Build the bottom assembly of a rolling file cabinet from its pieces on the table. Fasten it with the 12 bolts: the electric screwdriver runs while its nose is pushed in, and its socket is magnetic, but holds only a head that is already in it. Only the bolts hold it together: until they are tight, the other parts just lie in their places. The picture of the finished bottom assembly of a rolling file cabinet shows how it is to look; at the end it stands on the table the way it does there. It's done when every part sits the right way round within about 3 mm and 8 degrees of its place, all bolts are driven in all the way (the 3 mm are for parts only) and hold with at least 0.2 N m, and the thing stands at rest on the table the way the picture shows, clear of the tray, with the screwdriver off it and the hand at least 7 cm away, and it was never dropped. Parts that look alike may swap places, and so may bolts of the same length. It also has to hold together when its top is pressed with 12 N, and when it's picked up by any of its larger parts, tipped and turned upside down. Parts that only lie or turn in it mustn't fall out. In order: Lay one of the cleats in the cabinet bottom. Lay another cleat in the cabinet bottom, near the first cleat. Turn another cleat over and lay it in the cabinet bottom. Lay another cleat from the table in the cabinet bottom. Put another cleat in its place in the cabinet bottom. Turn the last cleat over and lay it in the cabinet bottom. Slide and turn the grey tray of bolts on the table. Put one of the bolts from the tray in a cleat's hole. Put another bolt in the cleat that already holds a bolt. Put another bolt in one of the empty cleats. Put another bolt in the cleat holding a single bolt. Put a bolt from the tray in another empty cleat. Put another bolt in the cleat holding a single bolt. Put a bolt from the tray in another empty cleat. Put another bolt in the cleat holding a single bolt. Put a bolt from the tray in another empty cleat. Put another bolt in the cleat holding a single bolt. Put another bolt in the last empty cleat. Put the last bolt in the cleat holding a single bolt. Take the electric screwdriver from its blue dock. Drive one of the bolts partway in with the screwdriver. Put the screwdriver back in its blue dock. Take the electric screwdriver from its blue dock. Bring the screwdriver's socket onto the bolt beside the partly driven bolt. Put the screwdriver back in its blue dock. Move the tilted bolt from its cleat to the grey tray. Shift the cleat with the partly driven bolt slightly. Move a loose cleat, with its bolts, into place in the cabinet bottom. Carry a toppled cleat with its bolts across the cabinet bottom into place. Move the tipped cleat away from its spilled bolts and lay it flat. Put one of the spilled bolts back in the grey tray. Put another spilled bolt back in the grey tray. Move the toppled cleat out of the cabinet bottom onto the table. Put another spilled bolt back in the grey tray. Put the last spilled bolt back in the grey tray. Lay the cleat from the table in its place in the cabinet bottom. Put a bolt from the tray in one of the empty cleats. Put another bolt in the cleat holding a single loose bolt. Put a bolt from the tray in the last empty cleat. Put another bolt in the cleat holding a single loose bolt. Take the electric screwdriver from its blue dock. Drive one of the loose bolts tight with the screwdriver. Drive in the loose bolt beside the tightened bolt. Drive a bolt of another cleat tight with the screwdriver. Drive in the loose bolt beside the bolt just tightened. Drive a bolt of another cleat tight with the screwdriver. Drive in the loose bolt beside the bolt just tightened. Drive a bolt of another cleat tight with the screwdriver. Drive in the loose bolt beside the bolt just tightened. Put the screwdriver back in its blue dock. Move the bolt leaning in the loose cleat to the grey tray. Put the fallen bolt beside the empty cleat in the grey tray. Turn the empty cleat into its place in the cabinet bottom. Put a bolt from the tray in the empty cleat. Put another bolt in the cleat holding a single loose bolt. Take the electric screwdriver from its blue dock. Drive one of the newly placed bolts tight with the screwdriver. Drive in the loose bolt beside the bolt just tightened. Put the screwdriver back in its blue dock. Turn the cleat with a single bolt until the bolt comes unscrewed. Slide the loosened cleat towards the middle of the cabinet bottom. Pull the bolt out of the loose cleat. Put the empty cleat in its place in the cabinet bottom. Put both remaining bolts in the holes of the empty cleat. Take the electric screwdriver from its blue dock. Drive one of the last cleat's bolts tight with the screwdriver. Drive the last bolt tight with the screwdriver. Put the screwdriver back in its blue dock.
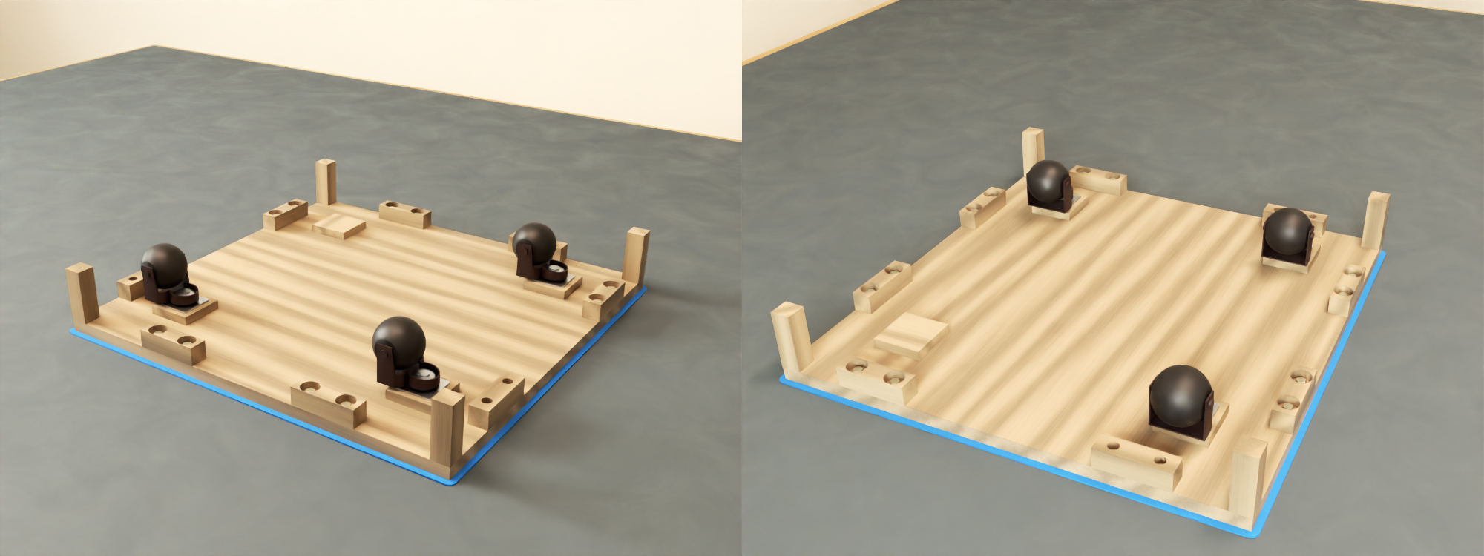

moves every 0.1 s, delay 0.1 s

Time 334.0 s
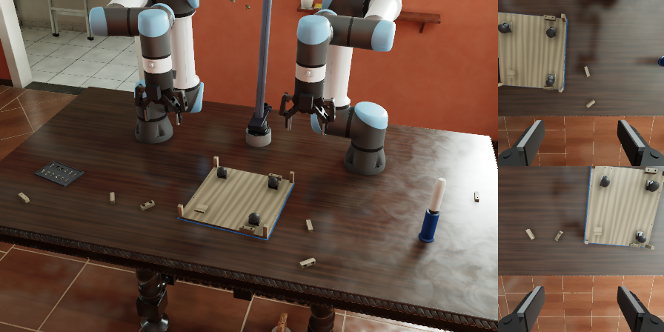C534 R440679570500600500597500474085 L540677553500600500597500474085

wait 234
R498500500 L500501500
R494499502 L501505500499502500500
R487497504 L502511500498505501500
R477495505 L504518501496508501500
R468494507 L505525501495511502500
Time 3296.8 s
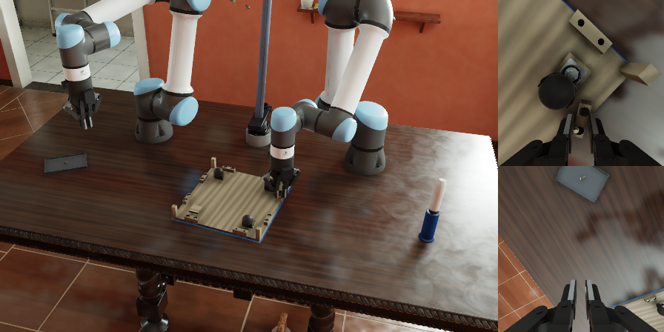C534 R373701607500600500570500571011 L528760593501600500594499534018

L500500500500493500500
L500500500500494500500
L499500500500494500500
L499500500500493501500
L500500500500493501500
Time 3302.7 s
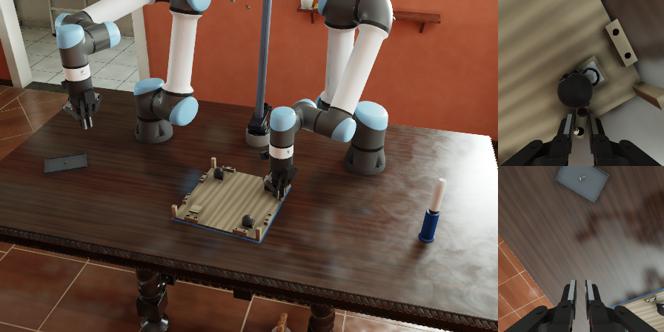C534 R373701607500600500570500571011 L527760594500600500581500558018

hold
hold
hold
hold
hold
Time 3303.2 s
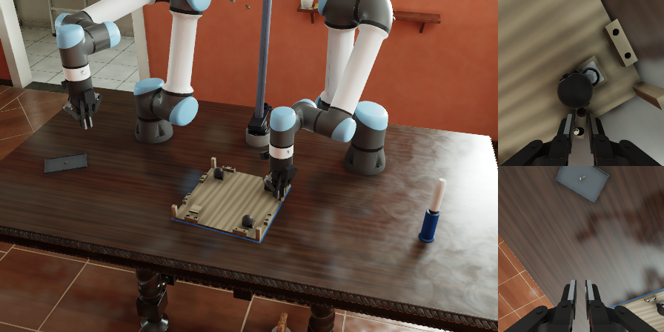C534 R373701607500600500570500571011 L527760594500600500581500558018

hold
hold
L500500500500503500500
L500500501500507500500
L499500501500510500500
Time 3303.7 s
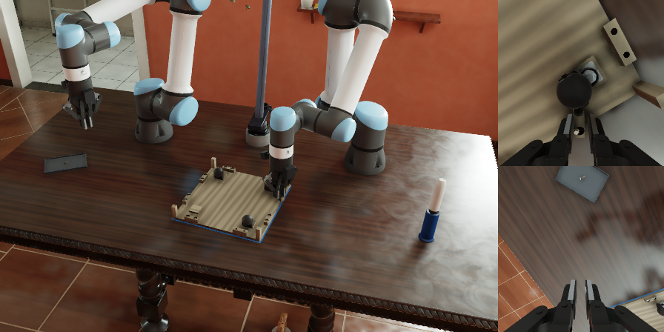C534 R373701607500600500570500571011 L527760594500600500584500554018

L499500501500510500500
L499500501500509500500
L500500501500509500500
L500500501500507500500
hold
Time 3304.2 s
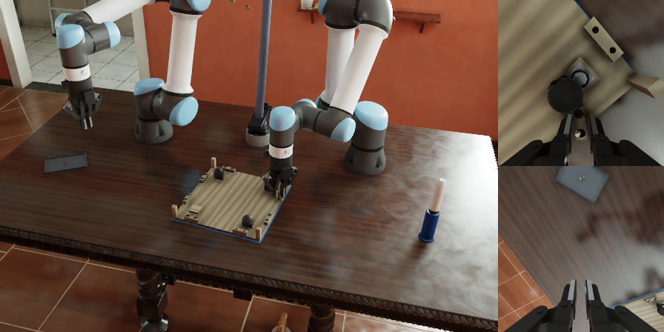C534 R373701607500600500570500571011 L527760594500600500592500539018

hold
hold
hold
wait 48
L500500500500498500500
L499500500500493500500
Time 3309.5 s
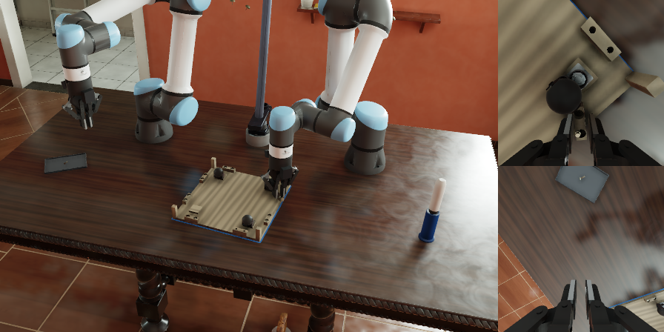C534 R373701607500600500570500571011 L527760594500600500592500539018

L499500499500491500500
L499500499500494500500
L500500500
hold
hold
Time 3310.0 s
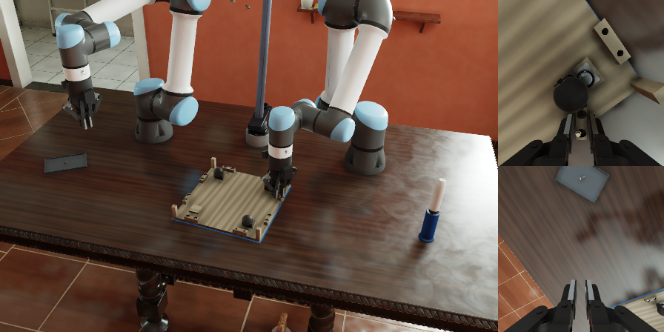C534 R373701607500600500570500571011 L526760594500600500588500548018

hold
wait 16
L500500500500500500492
hold
hold
L500500500
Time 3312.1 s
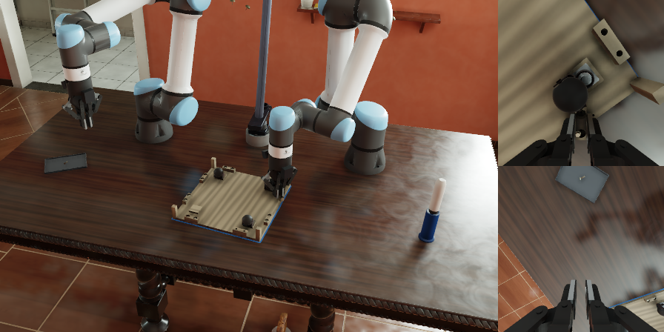C534 R373701607500600500570500571011 L526760594500600500588500548013

L500500500500500500497
hold
hold
hold
hold
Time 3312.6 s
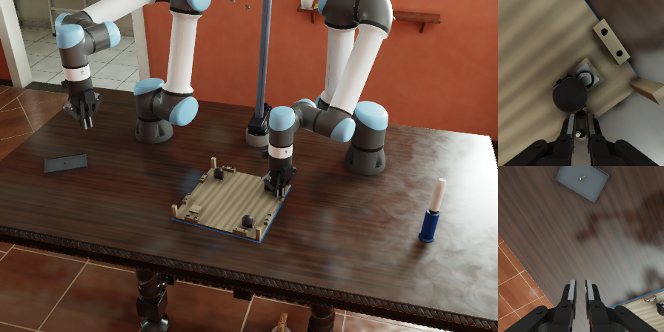C534 R373701607500600500570500571011 L526760594500600500588500548012

hold
hold
hold
hold
hold
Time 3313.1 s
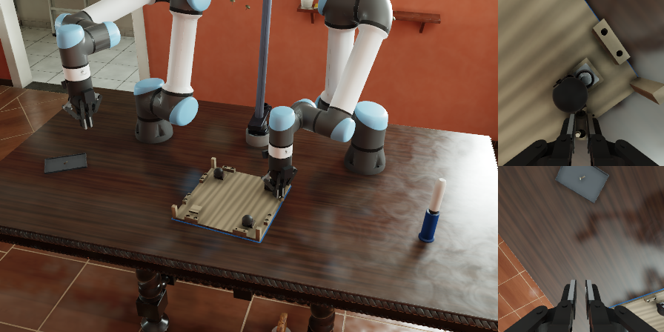C534 R373701607500600500570500571011 L526760594500600500588500548012

hold
hold
hold
hold
hold
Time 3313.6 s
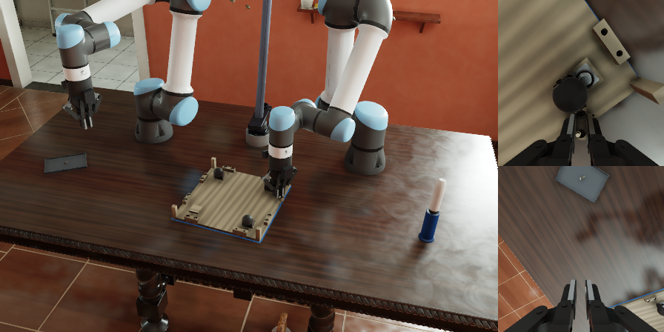C534 R373701607500600500570500571011 L526760594500600500588500548012

hold
hold
hold
hold
hold
hold
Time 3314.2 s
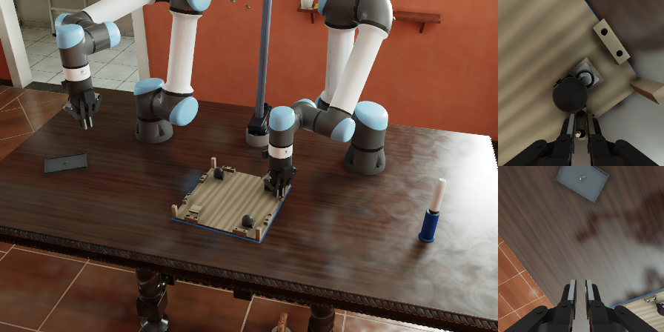C534 R373701607500600500570500571011 L526760594500600500588500548012

L500499500
hold
L500499500
hold
L500499500
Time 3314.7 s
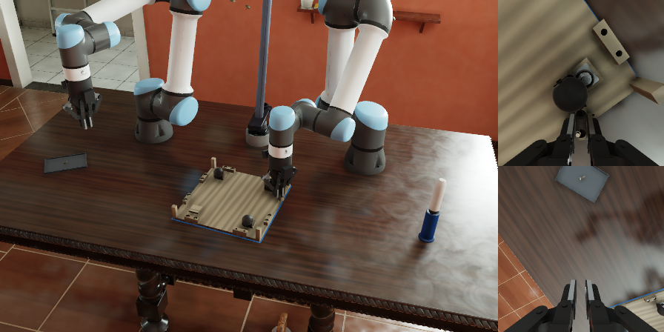C534 R373701607500600500570500571011 L526760594500600500588500548012

L500499500
L500499500
L500499500
hold
hold
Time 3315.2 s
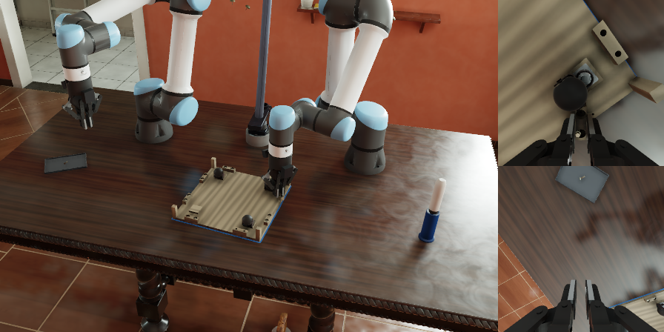C534 R373701607500600500570500571011 L526760594500600500588500548012

hold
hold
hold
hold
hold
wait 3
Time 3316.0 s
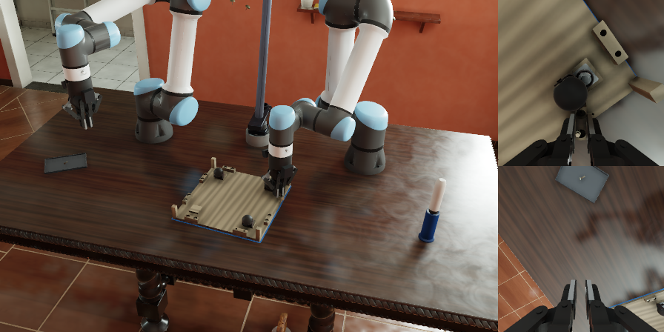C534 R373701607500600500570500571011 L526760594500600500588500548012

hold
hold
hold
hold
hold
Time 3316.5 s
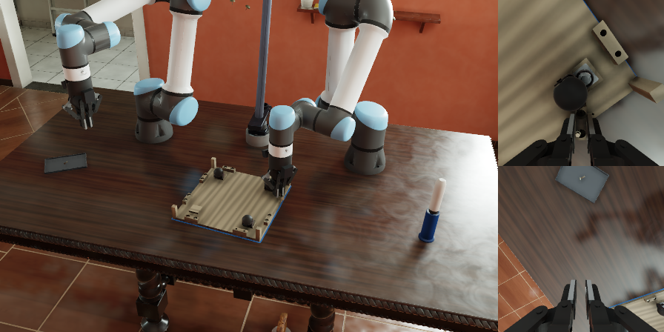C534 R373701607500600500570500571011 L526760594500600500588500548012

hold
hold
hold
hold
hold
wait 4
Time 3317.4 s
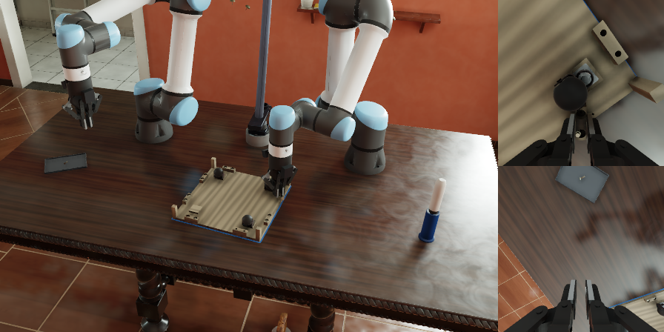C534 R373701607500600500570500571011 L526760594500600500588500548012

hold
hold
hold
hold
hold
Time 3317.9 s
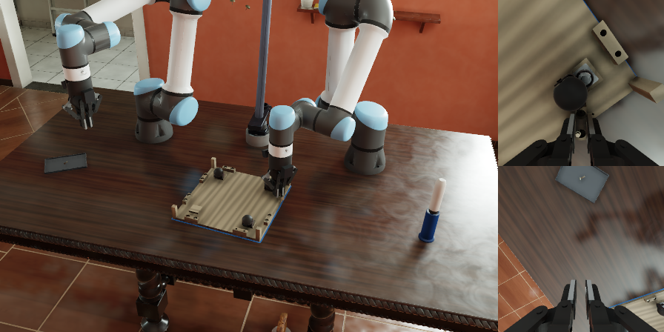C534 R373701607500600500570500571011 L526760594500600500588500548012

hold
hold
hold
hold
hold
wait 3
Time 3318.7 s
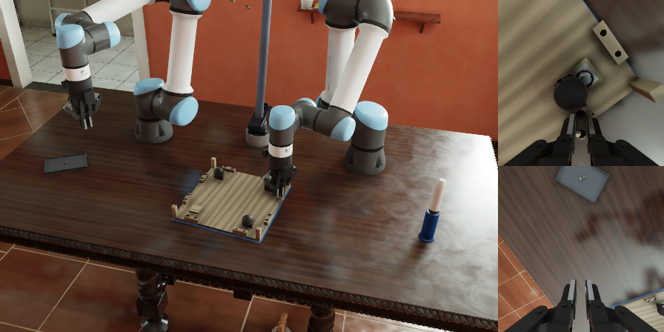C534 R373701607500600500570500571011 L526760594500600500588500548012

hold
hold
hold
hold
hold
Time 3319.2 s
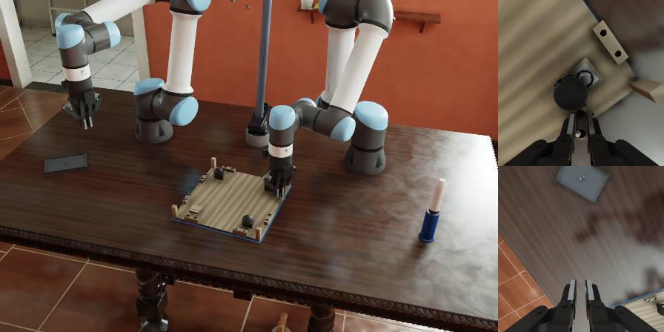C534 R373701607500600500570500571011 L526760594500600500588500548012

hold
hold
hold
hold
hold
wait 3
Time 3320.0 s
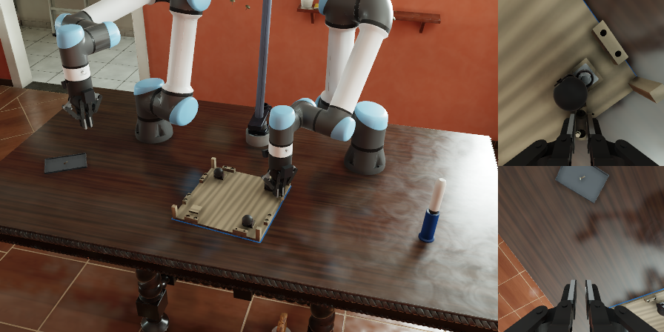C534 R373701607500600500570500571011 L526760594500600500588500548012

hold
hold
hold
hold
hold
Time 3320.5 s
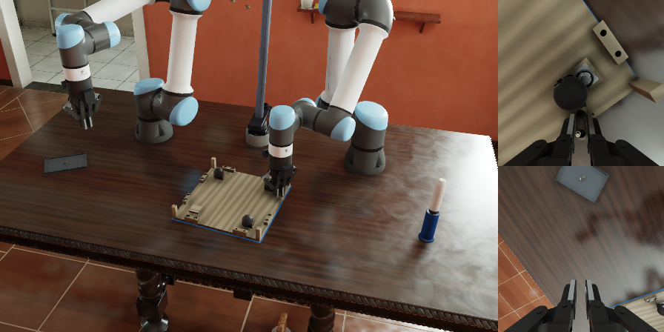C534 R373701607500600500570500571011 L526760594500600500588500548012

hold
hold
hold
hold
hold
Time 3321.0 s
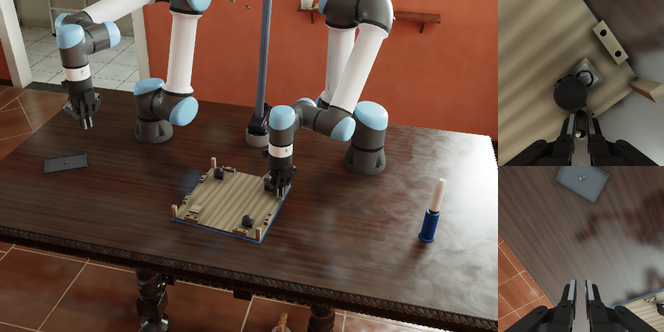C534 R373701607500600500570500571011 L526760594500600500588500548012

hold
hold
hold
hold
hold
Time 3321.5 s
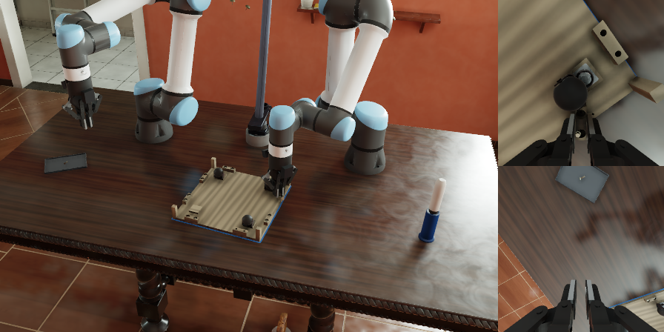C534 R373701607500600500570500571011 L526760594500600500588500548012

hold
hold
hold
hold
hold
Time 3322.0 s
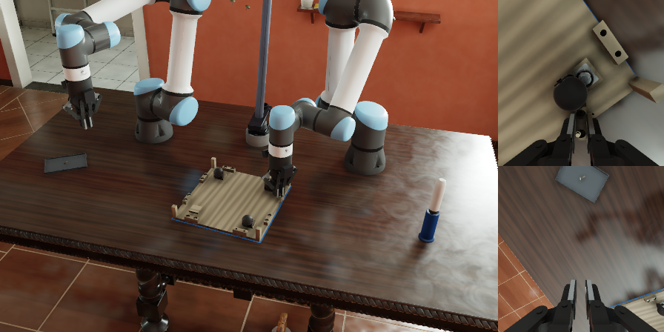C534 R373701607500600500570500571011 L526760594500600500588500548012

hold
hold
hold
hold
hold
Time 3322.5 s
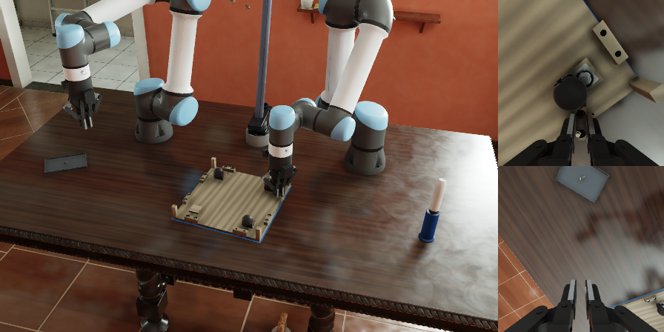C534 R373701607500600500570500571011 L526760594500600500588500548012

L500499500
L500497499
L499497500
L499498500
L500498501
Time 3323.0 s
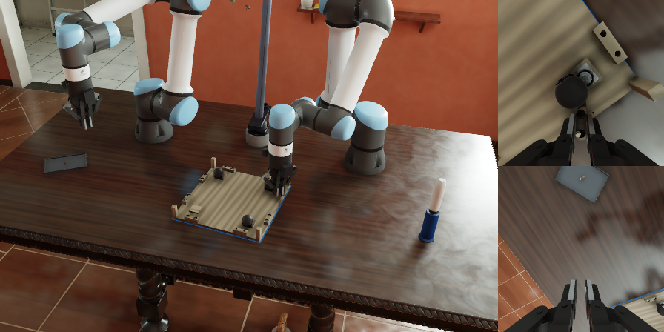C534 R373701607500600500570500571011 L526759594500600500588500548012

L500498500
L500498500
L500498500
hold
hold
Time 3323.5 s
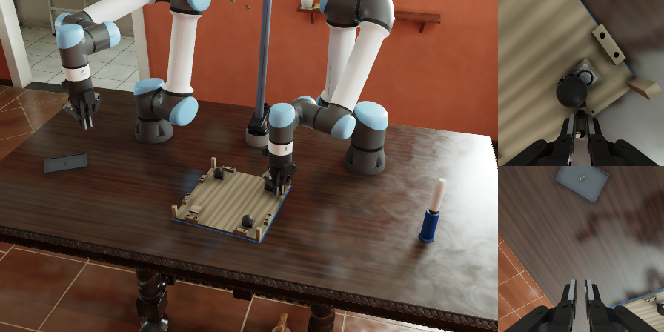C534 R373701607500600500570500571011 L526758594500600500588500548012

hold
hold
hold
hold
hold
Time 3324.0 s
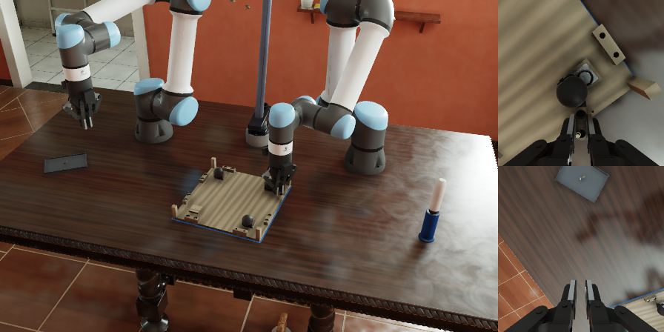C534 R373701607500600500570500571011 L526758594500600500588500548012

hold
hold
hold
hold
hold
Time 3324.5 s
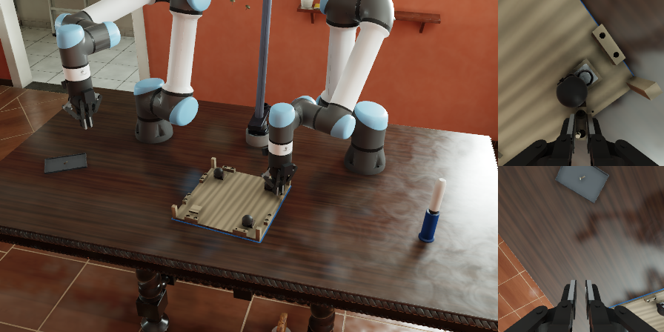C534 R373701607500600500570500571011 L526758594500600500588500548012

hold
hold
hold
hold
hold
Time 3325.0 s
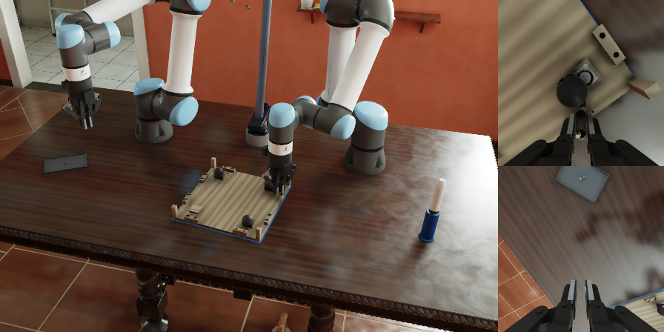C534 R373701607500600500570500571011 L526758594500600500588500548012

hold
hold
hold
hold
hold
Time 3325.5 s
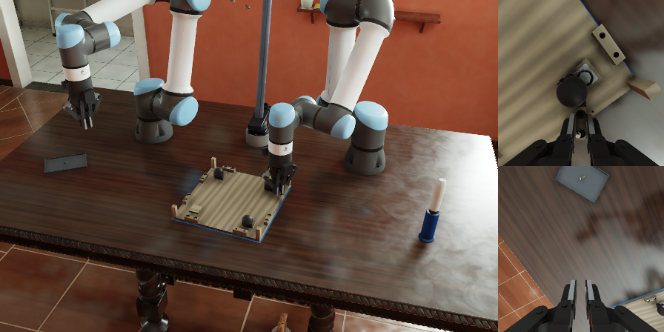C534 R373701607500600500570500571011 L526758594500600500588500548012

hold
hold
hold
hold
hold
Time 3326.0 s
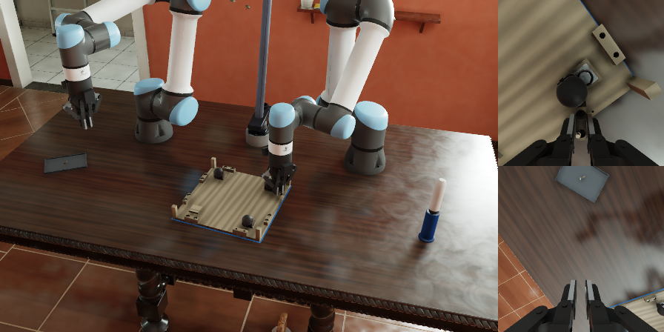C534 R373701607500600500570500571011 L526758594500600500588500548012

hold
hold
hold
hold
hold
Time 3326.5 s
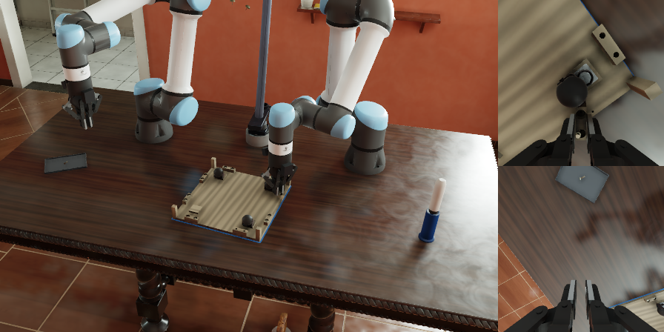C534 R373701607500600500570500571011 L526758594500600500588500548012

hold
hold
hold
hold
hold
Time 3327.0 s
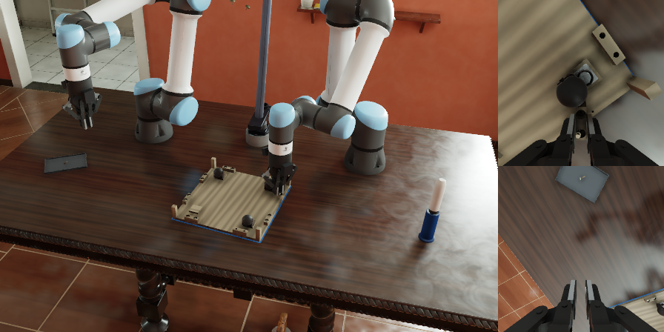C534 R373701607500600500570500571011 L526758594500600500588500548012

hold
hold
hold
hold
hold
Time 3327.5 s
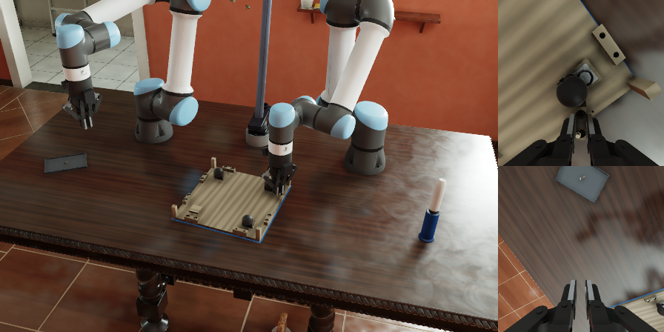C534 R373701607500600500570500571011 L526758594500600500588500548012

hold
hold
hold
hold
hold
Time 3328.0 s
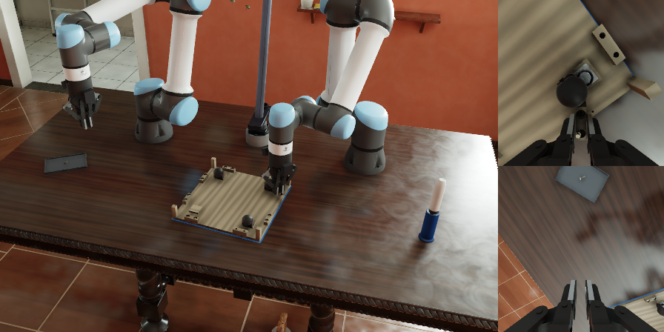C534 R373701607500600500570500571011 L526758594500600500588500548012

hold
hold
hold
hold
hold
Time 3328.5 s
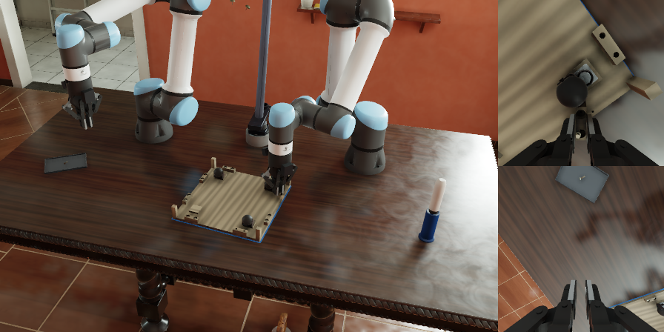C534 R373701607500600500570500571011 L526758594500600500588500548012

hold
hold
hold
hold
hold
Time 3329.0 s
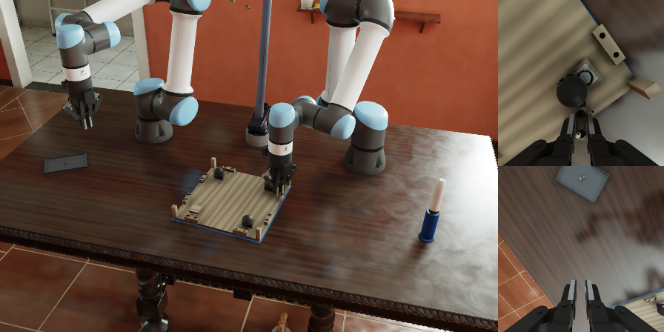C534 R373701607500600500570500571011 L526758594500600500588500548012

hold
hold
hold
L500500500500500500495
L500500499
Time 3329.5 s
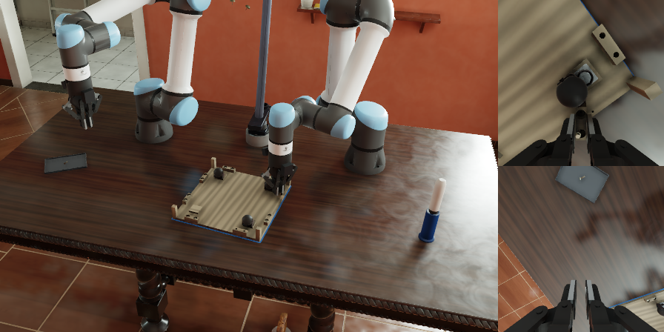C534 R373701607500600500570500571011 L526758594500600500588500548012

L499499497
L499499494500500500504
L498499492
L497500490
L494500489
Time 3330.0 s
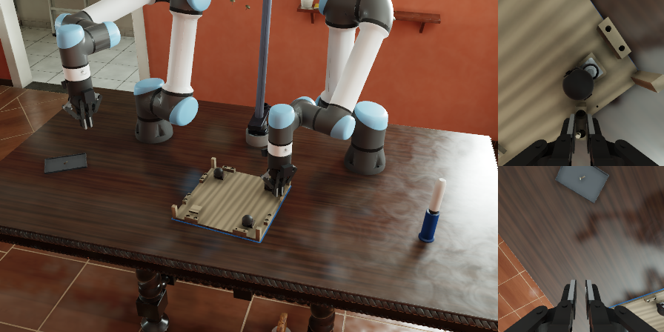C534 R373701607500600500570500571011 L525757591500600500588500548012

L490499488
L485499489
L481499491
L478499492
L477500494
